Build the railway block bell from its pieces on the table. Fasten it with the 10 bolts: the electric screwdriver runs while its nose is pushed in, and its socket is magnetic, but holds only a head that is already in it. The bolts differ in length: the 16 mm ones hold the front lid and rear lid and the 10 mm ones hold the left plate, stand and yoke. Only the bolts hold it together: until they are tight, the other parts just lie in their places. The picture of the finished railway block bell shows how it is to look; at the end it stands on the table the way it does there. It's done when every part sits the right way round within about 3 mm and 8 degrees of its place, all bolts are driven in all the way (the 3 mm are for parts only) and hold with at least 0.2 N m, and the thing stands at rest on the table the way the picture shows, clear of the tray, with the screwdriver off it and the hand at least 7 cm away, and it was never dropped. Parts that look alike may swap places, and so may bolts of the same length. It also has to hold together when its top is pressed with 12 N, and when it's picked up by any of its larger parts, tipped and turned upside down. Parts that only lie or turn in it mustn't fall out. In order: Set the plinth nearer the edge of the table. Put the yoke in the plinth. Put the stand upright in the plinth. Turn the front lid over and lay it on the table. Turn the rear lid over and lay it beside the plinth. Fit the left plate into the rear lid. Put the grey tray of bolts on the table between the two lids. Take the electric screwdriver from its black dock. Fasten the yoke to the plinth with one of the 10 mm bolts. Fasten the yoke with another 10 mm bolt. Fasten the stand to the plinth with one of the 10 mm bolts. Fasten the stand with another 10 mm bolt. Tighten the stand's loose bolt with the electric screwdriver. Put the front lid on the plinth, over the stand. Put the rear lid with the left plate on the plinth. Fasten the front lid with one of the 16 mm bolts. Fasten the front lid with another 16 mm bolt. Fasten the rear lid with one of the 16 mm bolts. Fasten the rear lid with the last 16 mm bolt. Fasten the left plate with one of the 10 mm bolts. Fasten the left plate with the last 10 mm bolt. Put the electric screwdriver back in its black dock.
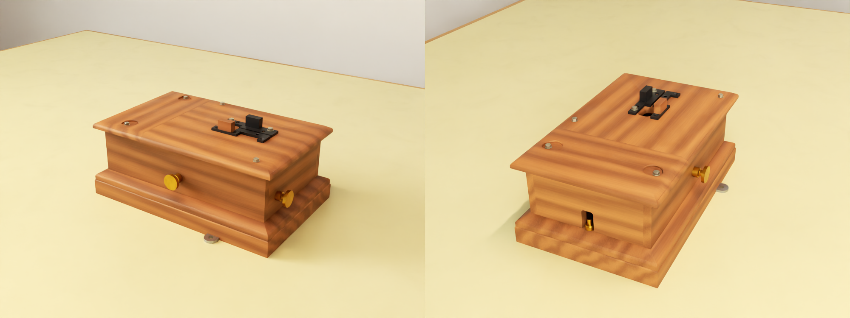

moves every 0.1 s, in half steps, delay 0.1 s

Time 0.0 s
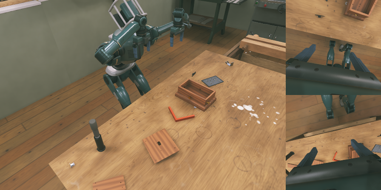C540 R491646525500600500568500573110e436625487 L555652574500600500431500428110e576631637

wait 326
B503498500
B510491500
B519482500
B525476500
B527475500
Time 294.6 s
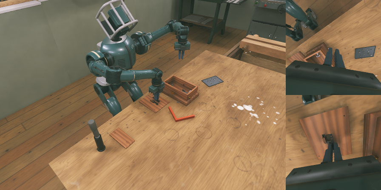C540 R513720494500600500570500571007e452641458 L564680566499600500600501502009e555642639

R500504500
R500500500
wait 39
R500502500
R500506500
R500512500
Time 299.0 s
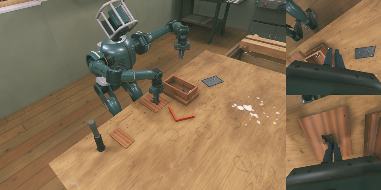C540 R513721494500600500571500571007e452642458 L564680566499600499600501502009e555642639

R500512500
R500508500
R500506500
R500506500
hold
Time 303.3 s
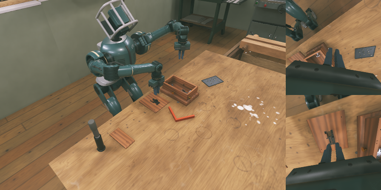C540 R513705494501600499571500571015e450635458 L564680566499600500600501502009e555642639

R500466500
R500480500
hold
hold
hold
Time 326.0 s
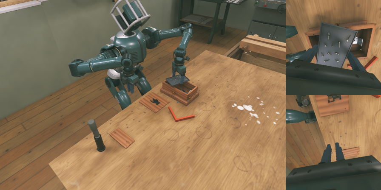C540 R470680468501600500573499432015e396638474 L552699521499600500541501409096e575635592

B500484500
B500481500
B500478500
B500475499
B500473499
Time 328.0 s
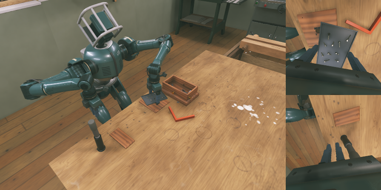C540 R424680420501600500572499431015e351638427 L506699473499600500540501408096e530635544

B500466500
B500468500
B500470500
B500472500
B500475500
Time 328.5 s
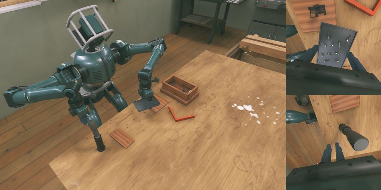C540 R412680407501600500572499431015e338638414 L494699460499600501540501408096e518635531

B500478500
B500481500
B500484500
B500487499
B500490499
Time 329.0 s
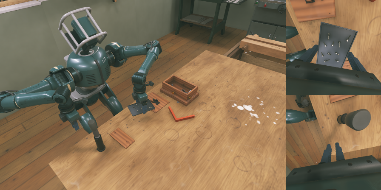C540 R403680398501600500572499431015e329638405 L486699451499600501540501408096e509635522

B500494500
hold
hold
hold
hold
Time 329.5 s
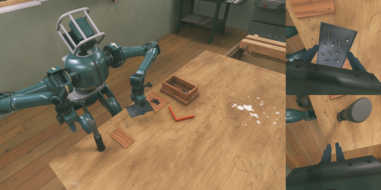C540 R402680397501600500572499431015e328638404 L484699450499600500540501408096e508635521

hold
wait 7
L500496500
L500504500
L500518500
L500540500
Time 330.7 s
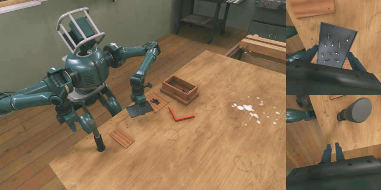C540 R402680397501600500572499431015e328638404 L484700450499600500540501408096e508635521

L502558501
L501570503
L501572503
L500560500
L500546500
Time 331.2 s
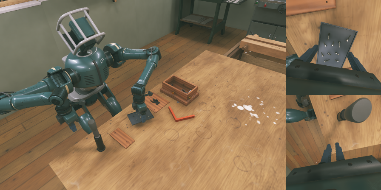C540 R402680397501600500572499431015e328638404 L485718450499600501540501408096e509643519

L500528500
L499514502
L500502500
hold
hold
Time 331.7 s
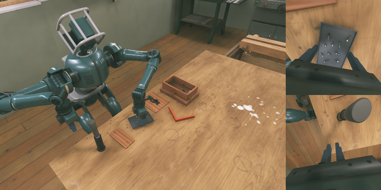C540 R402680397501600500572499431015e328638404 L485725450499600500540501408096e510648518

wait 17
L500502500
L500508500
L500508500
L498504499
L498502499
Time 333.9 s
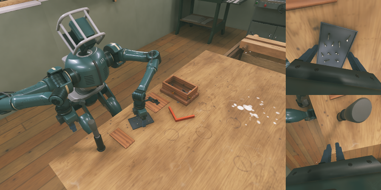C540 R402680397501600500572499431015e328638404 L485727450499600500540501408096e510649517

hold
L500502500
hold
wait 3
L498508499500498500514
hold
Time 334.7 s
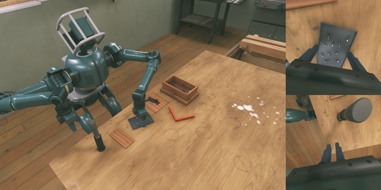C540 R402680397501600500572499431015e328638404 L485727450500600500540500408096e510649517

L499506502
hold
hold
hold
L500502504
L500494504
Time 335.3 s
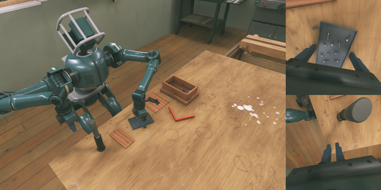C540 R402680397501600500572499431015e328638404 L485727449500600500541500409109e509650517

L501482503e499484502
L500470500
L498470499
L500478500
L500486500
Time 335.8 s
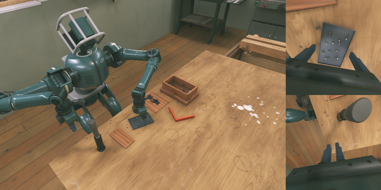C540 R402680397501600500572499431015e328638404 L484722450500600500541500409110e509646518

L500494500
hold
L500500500
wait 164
R500498500 L500498500
R500492500 L500490500
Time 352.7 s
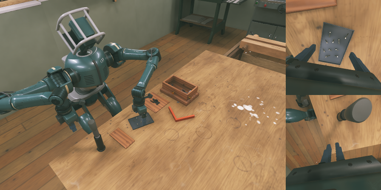C540 R402680397501600500572499431015e328638404 L484720450500600500541500409110e509645518

R500480500e500480500 L500478500e498478499
R500466500e500464500 L500466500e499462497
R500454500e500452500 L500456500e499452497
R500448500e500446500 L500450500e499448497
R500440500e500438500 L500440500e500440500
